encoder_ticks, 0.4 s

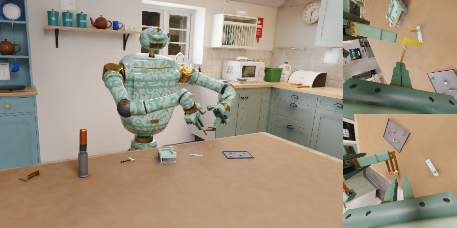R joints 71 8 -65 85 104 -87 66, 479 116 155, -9 61 -79, 41 -70 -59, 13. L joints 59 63 -62 112 100 -42 63, 523 177 153, 41 -69 -59, -9 61 -78, 0. Torso joints 278. Base. Camera 1618 -724 549, -84 49 -23, 49 87 4
2856,2140,1310,3020,3227,1064,2796,13,2715,2762,1343,3326,3185,1568,2770,0,278,0,0,2048

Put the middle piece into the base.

2843,2114,1301,2985,3206,1080,2786,13,2715,2762,1343,3326,3185,1568,2770,0,278,0,0,2048
